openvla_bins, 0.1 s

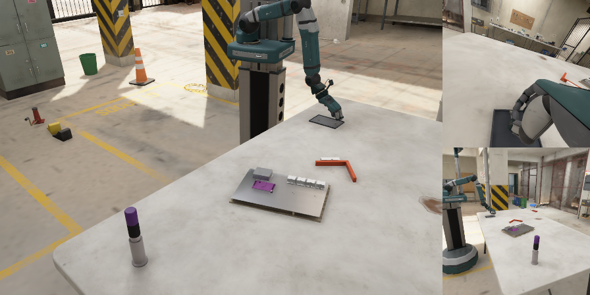R 578 -137 1859, 38 75 54, 31 44 -84, 0, tips 18 39 107, 19 52 108, 7 44 68. Base. Camera 815, -4 -88 -48

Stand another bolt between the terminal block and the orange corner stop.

120 126 121 127 133 129 1 128 128 128 128 128 128 128 128 128 128 128 128
